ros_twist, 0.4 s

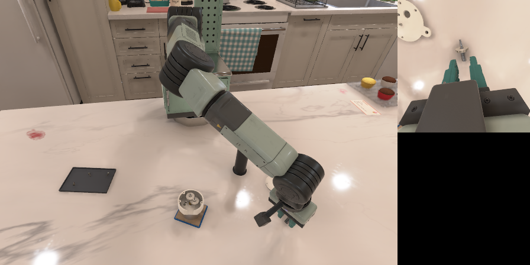R 574 158 40, -14 26 -95, 88 48 0, 24. Camera 847 -150 596, -76 16 -63, 19 98 2

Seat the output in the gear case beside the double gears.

twist: {linear: {x: -0.002, y: 0.008, z: -0.026}, angular: {x: 0.00, y: 0.00, z: 0.00}}
gripper: {position: 0.024}
